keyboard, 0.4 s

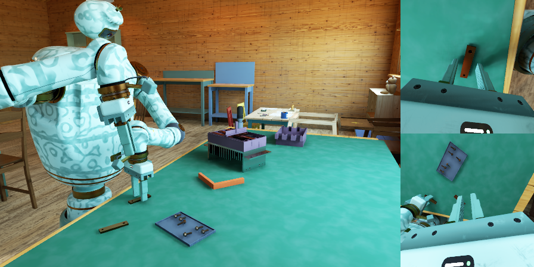R -169 193 663, 18 98 1, 2 1 -100, 17. L -209 428 912, 0 100 0, -68 0 74, 40. Base. Camera 445, 0 23 97, 100 1 0

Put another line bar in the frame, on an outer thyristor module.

L> f4 s1
